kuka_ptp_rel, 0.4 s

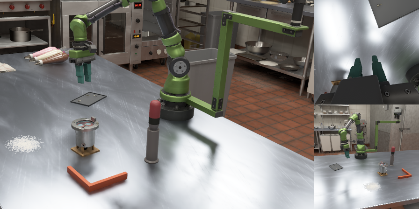R joints 29 18 -4 105 -13 75 18, 327 -185 144, -3 13 -99, -97 -25 0, 26. Camera 1037 1230 657, -57 -74 -36, -81 59 6

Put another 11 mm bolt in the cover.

PTP_REL {A1 5.38, A2 3.91, A3 -3.01, A4 0.60, A5 9.05, A6 -5.88, A7 17.80}
